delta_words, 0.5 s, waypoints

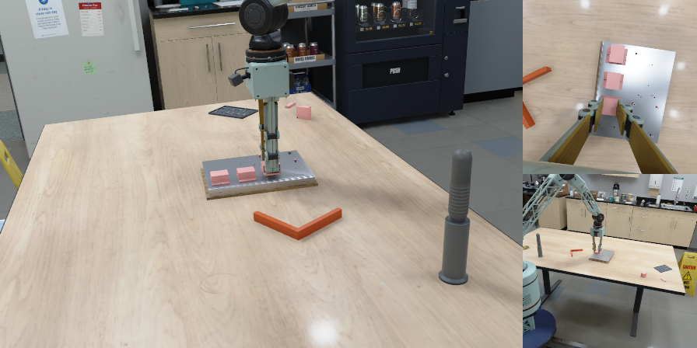R -10 486 1278, -2 100 0, -17 0 99, 32. Base. Camera 550, -2 38 93, 100 6 0

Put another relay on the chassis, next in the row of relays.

R right 3 down 11 near 1 tipright 1 close 32 B500500500
